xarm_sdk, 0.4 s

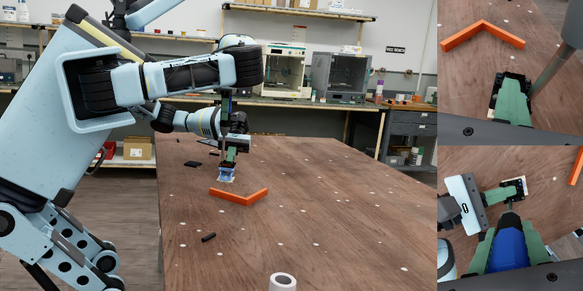R 478 0 215, 0 0 -100, -50 -87 0, 33. L 498 -18 64, -45 -76 -48, -86 51 0, 0. Base. Camera 6 -1199 422, 35 91 -23, 94 -34 7
right.set_servo_cartesian([478.3, 0.3, 215.5, 179.8, 0.0, -29.9])
right.set_gripper_position(251)
left.set_servo_cartesian([498.0, -17.9, 64.4, -179.4, -61.6, -121.2])
left.set_gripper_position(0)
base.move(0.0, 0.0, 0.0)

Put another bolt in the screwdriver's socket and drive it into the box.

right.set_servo_cartesian([478.3, 1.7, 211.1, 179.8, 0.1, -29.9])
right.set_gripper_position(10)
left.set_servo_cartesian([497.9, -17.0, 55.7, -180.2, -60.6, -120.4])
